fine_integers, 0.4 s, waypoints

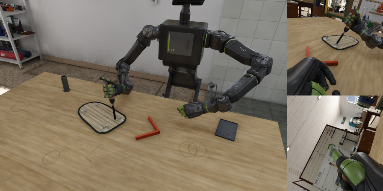R 578 -234 212, 74 50 44, 53 -84 6, 0, tips 66 95 80, 21 34 69, 5 30 61, -11 28 62, -29 44 74. L 438 120 83, -51 -58 -64, -70 71 -7, 3, tips 18 -34 106, 18 -60 108, 6 -43 74, -10 -40 66, -21 -39 60. Base. Camera 1330 255 728, -78 -32 -54, -38 93 0
57785,-23411,21168,-13770,-4784,-22682,0,6625,9475,7958,2124,3376,6928,539,2973,6083,-1128,2779,6190,-2867,4409,7396,43772,12006,8303,8462,-21502,4936,300,1762,-3362,10633,1818,-6005,10797,632,-4318,7413,-968,-3997,6614,-2141,-3880,5974,0,0,0

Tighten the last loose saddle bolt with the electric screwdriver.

58382,-22731,22930,-13695,-4749,-22711,0,6374,9474,8151,2137,3494,6545,475,3297,5934,-1157,2997,5727,-2881,4488,7268,43753,12031,8285,8512,-21385,5048,201,1769,-3449,10663,1813,-5964,10787,628,-4331,7438,-970,-3988,6610,-2105,-3883,5914,-28,-23,-4
